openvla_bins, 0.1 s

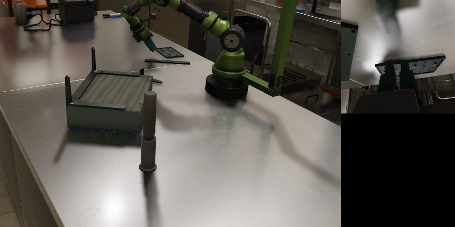R -87 -319 1888, 47 60 64, -52 -40 76, 10. Camera 604, 5 -89 -44

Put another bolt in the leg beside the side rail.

134 125 139 132 136 124 28
